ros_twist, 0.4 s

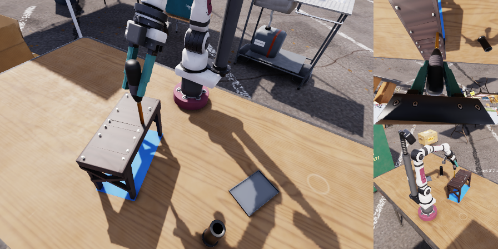R 383 22 326, 50 -2 -87, 4 100 0, 35. Camera 645 293 619, -59 -28 -76, -49 87 7

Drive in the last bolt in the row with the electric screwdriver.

twist: {linear: {x: 0.001, y: 0.000, z: 0.013}, angular: {x: 0.00, y: 0.00, z: 0.00}}
gripper: {position: 0.000}
